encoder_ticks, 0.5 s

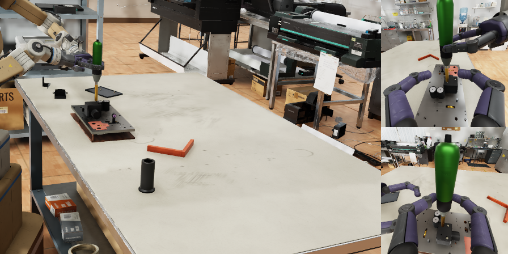R joints 31 25 -51 117 1 -48 129, 504 -43 986, 82 51 -26, 53 -85 0, 27, tips 0 -22 145, 0 21 146. L joints 50 39 -78 104 1 -7 147, 479 19 953, 52 -83 -17, -85 -53 0, 47, tips 0 32 130, 0 -32 130. Torso joints 484. Base. Camera 833 -2004 1457, 2 94 -33, 100 1 8
2397,2333,1462,3384,2054,1504,3515,27,0,-22,145,0,21,146,2622,2492,1163,3233,2054,1972,3716,47,0,32,130,0,-32,130,484,0,0,2048

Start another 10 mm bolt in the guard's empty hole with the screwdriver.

2395,2331,1459,3380,2063,1508,3504,12,0,5,133,0,-18,123,2622,2492,1163,3233,2054,1973,3716,47,0,32,130,0,-32,130,484,0,0,2048
